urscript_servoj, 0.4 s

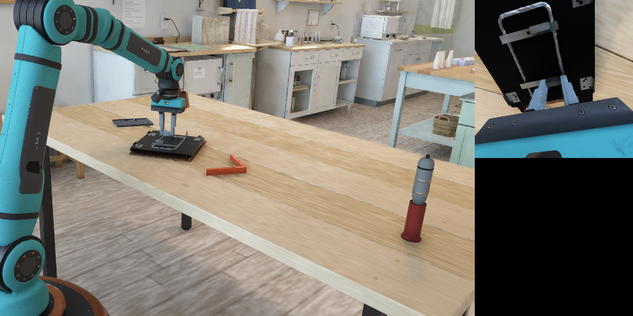R joints -16 12 101 0 67 -18, 725 184 812, -1 0 -100, -55 83 0, 27. Base. Camera -366 -1097 1297, 72 62 -32, 67 -74 7
servoj([-0.2706, 0.2070, 1.7668, -0.0007, 1.1751, -0.3130])
rq_move(191)
set_base([0.000, 0.000, 0.0000])

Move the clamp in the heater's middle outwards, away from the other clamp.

servoj([-0.2712, 0.2106, 1.7689, -0.0009, 1.1693, -0.3125])
rq_move(254)
